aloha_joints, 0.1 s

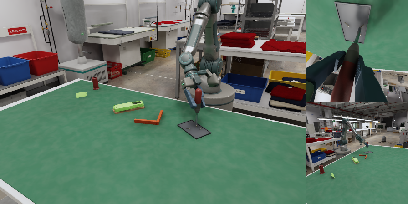R joints 4 12 130 80 35 -121, 532 107 126, 47 54 -70, -76 65 0, 32. Torso joints 14. Base. Camera 1448 383 588, -78 -47 -43, -50 86 -2
[0.068, 0.204, 2.265, 1.396, 0.615, -2.107, 0.35, 0.014, 0.000, 0.000, 0.000]

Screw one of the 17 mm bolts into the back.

[0.062, 0.211, 2.263, 1.406, 0.609, -2.115, 0.22, 0.014, 0.000, 0.000, 0.000]
